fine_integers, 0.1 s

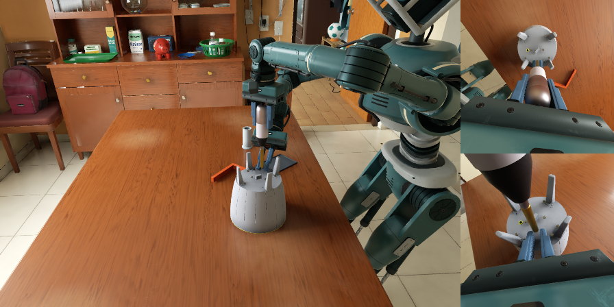R 474 76 157, 31 71 -63, 92 -39 1, 13. L 480 87 313, -1 0 -100, 80 -60 0, 36. Base. Camera 595 1004 716, -2 -88 -48, -100 3 -3
47435,7647,15678,-20637,-13693,-9904,1309,47963,8741,31294,-28114,-13996,144,3593,0,0,0

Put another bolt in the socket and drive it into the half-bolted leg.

47221,7192,15988,-20715,-13708,-9799,1312,47963,8741,31694,-28235,-13750,143,44,0,4,1
